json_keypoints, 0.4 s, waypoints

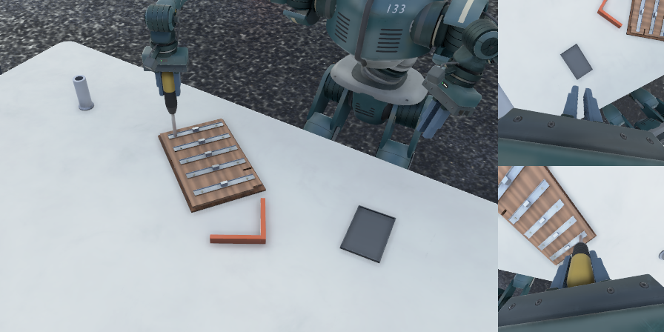R 449 -403 934, 0 0 -100, 50 -87 0, 33. L 384 250 1043, 24 -19 -95, -64 -77 -1, 12. Base. Camera 1266 364 1692, -62 -39 -68, -54 84 1
{"right": {"points": [448.8, -403.3, 1054.3, 435.5, -380.4, 934.3, 461.9, -426.0, 934.2]}, "left": {"points": [354.5, 273.3, 1157.5, 373.6, 237.8, 1043.3, 393.9, 262.3, 1043.5]}, "base": [0.0, 0.0, 0.000]}

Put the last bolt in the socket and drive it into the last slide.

{"right": {"points": [449.1, -403.1, 1052.3, 443.6, -394.4, 932.3, 453.8, -411.9, 932.3]}, "left": {"points": [354.9, 273.0, 1157.4, 374.0, 237.5, 1043.2, 394.3, 262.0, 1043.5]}, "base": [0.0, -0.2, 0.000]}
